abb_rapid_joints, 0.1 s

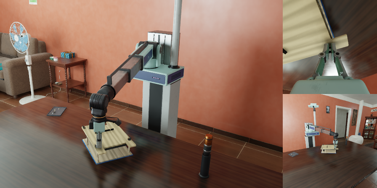R joints -17 84 206 207 -1 -83 65, 885 256 101, 3 -2 -100, 73 68 1, 6. Torso joints 690. Base. Camera 1731 1055 792, -78 -52 -35, -56 83 3
MoveAbsJ [-17.5,84.0,206.4,206.9,-1.4,-82.8,64.7], vmax, fine, tool0;
g_MoveTo 6.1;
Set_torso [690.0];
Set_base [0.0,0.0,0.0];

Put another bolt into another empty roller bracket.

MoveAbsJ [-17.6,83.9,207.5,208.0,-1.9,-83.2,64.9], vmax, fine, tool0;
g_MoveTo 5.0;
Set_base [0.0,0.2,0.0];
